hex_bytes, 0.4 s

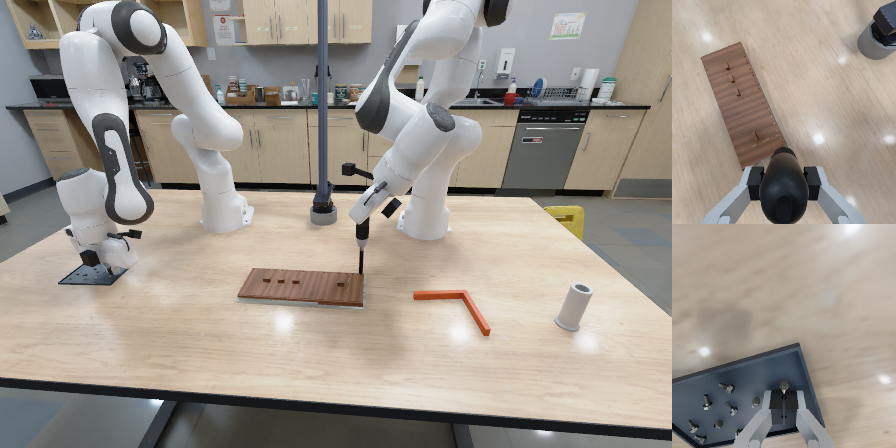R -635 516 729, 0 100 0, 93 0 -36, 2. L 64 330 687, -47 84 27, 50 0 86, 33. Camera 532, -1 46 89, 100 1 0

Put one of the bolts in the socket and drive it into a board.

800800800800800800E10800800800800800800FB7
